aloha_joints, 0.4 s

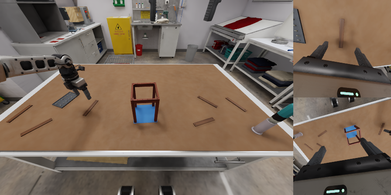R joints 128 19 -84 74 -57 116 -115, 397 -75 505, 0 0 -100, 0 100 0, 110. L joints 98 42 -123 58 -69 71 -13, 553 381 123, 0 -1 -100, -39 -92 1, 85. Torso joints 405. Base. Head 0 44. Camera 122 0 522, 72 0 -70, 0 -100 0
[1.709, 0.741, -2.138, 1.004, -1.209, 1.237, -0.234, 0.77, 2.242, 0.326, -1.463, 1.294, -0.997, 2.019, -2.005, 1.00, 0.405, 0.000, 0.000, 0.000, -0.001, 0.770]

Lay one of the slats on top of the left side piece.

[1.580, 0.674, -2.129, 0.871, -1.186, 1.160, -0.127, 0.72, 2.242, 0.327, -1.463, 1.295, -0.996, 2.019, -2.004, 1.00, 0.405, 0.000, 0.000, 0.000, -0.001, 0.769]
